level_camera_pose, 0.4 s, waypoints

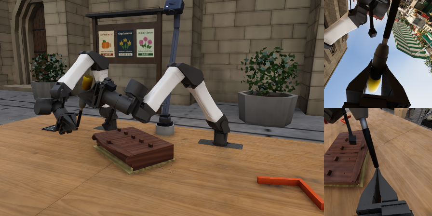R -347 261 912, 59 54 -60, -70 -3 -72, 2. L -294 121 867, -88 -40 24, -33 16 -93, 29. Camera 368, 0 19 98, 100 -1 0
R413565478559554440430497428002 L427530467412460524467516407029

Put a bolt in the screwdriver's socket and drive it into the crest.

R413565478560553440430498428000 L427530467411460524467516407024
